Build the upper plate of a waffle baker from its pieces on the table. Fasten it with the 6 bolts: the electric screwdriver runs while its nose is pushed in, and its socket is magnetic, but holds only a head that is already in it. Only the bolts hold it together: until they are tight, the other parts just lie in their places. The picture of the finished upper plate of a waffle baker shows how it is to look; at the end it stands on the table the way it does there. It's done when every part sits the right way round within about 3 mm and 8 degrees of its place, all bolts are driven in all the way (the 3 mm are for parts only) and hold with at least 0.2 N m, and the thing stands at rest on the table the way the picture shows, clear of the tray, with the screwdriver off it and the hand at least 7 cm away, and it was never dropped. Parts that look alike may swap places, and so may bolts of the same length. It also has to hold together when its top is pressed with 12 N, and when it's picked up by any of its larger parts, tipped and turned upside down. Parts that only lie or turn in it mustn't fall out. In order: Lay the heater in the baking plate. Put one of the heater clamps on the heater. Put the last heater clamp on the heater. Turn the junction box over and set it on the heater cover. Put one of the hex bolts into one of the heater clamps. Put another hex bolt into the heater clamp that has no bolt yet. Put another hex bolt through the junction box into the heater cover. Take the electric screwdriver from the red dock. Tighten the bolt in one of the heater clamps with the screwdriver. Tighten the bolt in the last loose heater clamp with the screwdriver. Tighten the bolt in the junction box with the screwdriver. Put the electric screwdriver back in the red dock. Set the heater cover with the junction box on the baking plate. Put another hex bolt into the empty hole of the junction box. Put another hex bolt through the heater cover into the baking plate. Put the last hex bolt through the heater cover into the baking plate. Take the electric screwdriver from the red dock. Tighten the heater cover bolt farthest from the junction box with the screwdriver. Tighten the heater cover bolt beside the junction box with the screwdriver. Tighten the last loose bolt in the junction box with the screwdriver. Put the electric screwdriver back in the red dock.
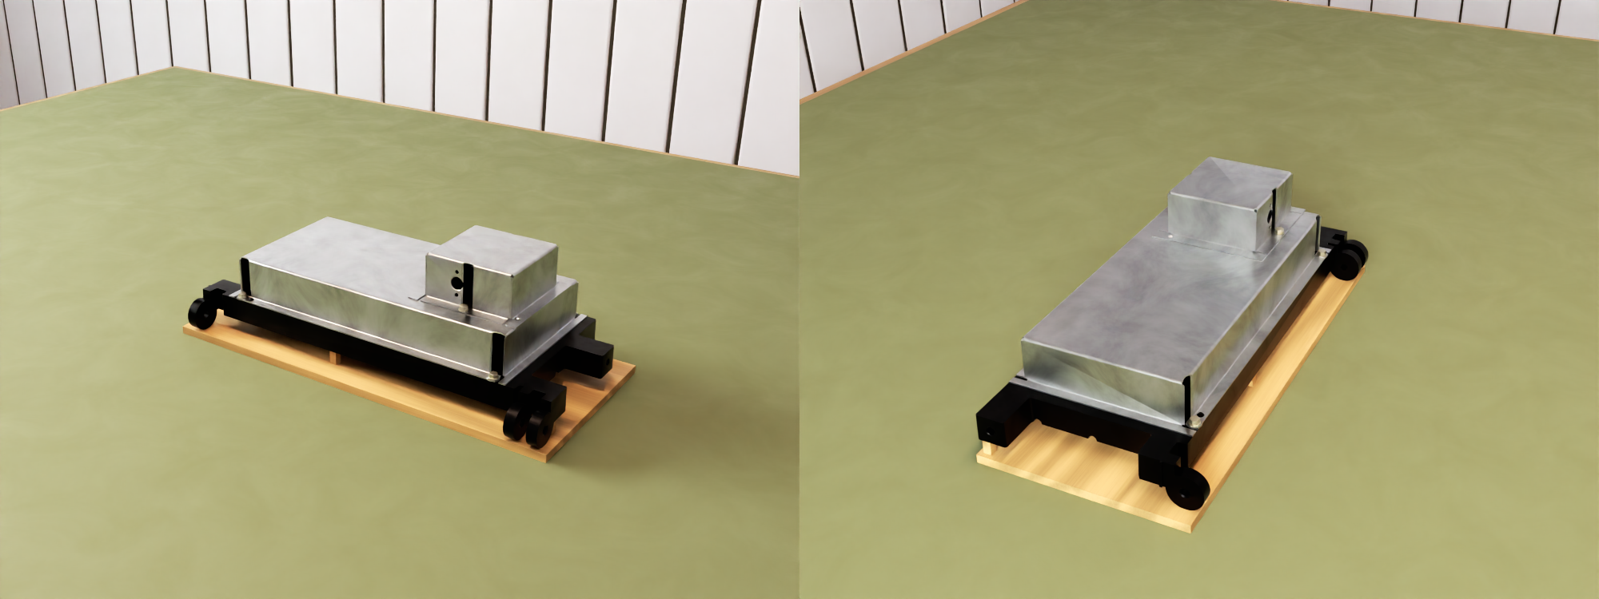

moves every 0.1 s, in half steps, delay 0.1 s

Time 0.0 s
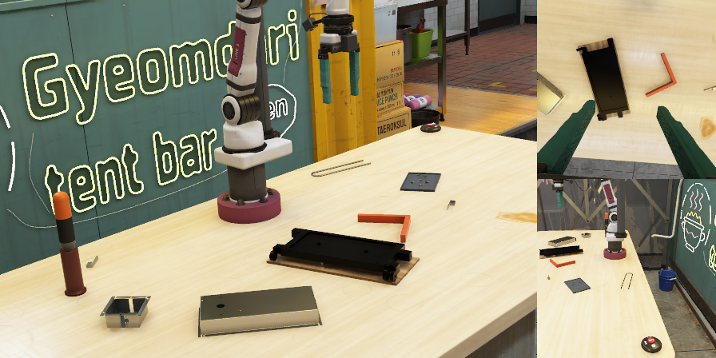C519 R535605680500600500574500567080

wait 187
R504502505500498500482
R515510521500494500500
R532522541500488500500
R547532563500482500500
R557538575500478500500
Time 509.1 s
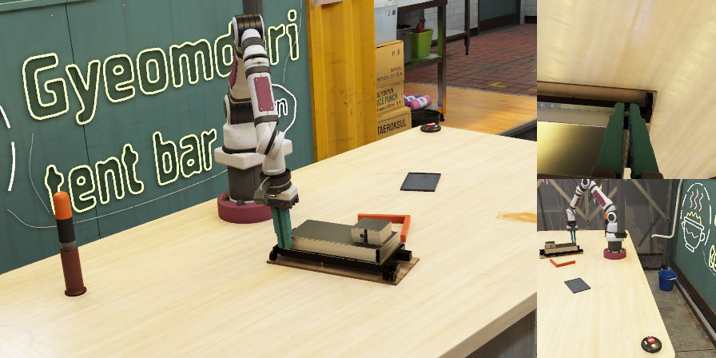C519 R498683658507599510414501551006

R503498503498500501500
R501502502497500500500
hold
R500502500502500499500
R501500502506500501500
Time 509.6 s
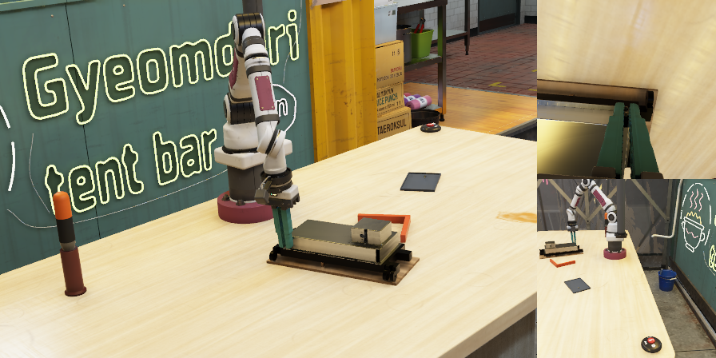C519 R499683658507599509414501551006

R500502500503500503500
R499502498498500504500
R499502498
R500502500499500498500
hold
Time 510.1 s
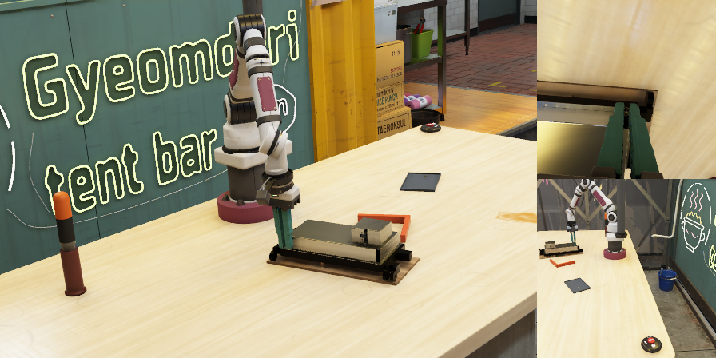C519 R499683658505599509414499551006

hold
hold
hold
hold
hold
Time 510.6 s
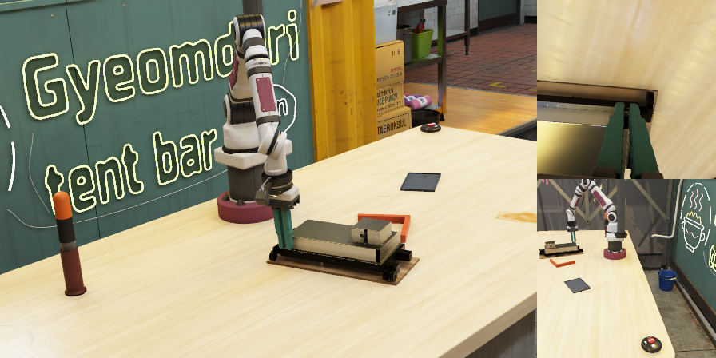C519 R499683658506599509414500551006

hold
hold
hold
R500502500502500499500
R500504500
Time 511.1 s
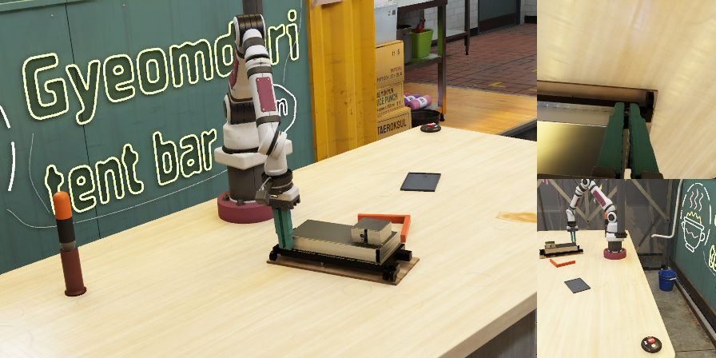C519 R499683658506599509414500551006

R500504500
R500504500
hold
hold
hold
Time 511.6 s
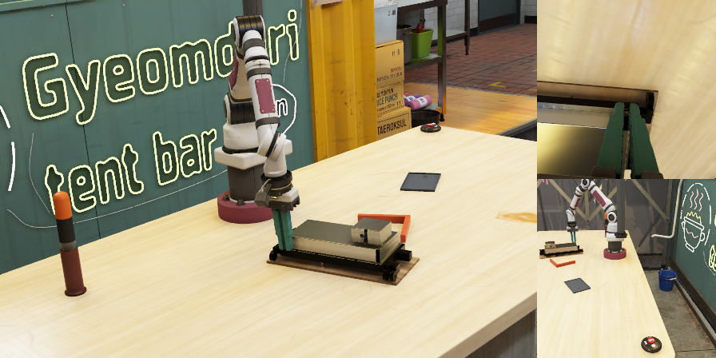C519 R499684658506599510414500551006

hold
hold
hold
hold
hold
R500502500500500500507
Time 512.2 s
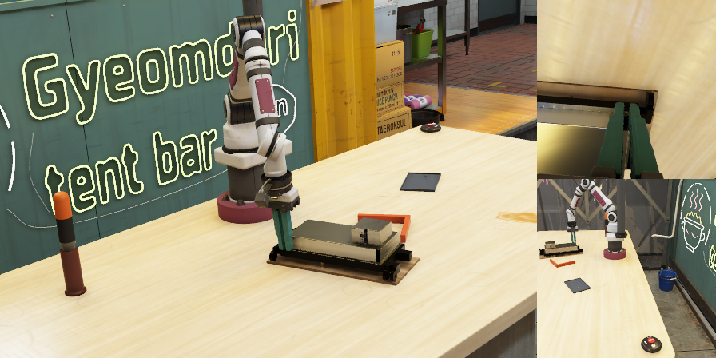C519 R499684658506599510414500551006

hold
hold
hold
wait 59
R502498499
R499480496
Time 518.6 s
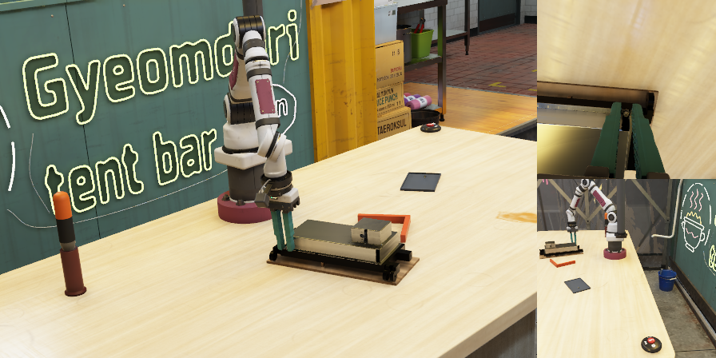C519 R499684658506599510414500551013

R499460493
R510438502500498500500
R528430516500496500500
R555448535498494501500
R577472553498494501500
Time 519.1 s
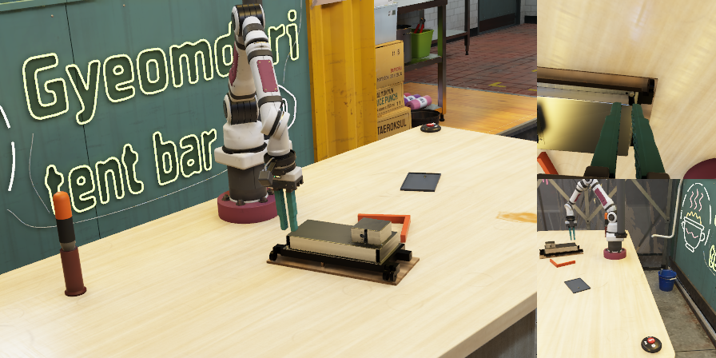C519 R504670661506599509413501549013

R588488562500494500500
R587494565500496500503
R587498565499496498500
R586500567500496497500
R586500569500494497496
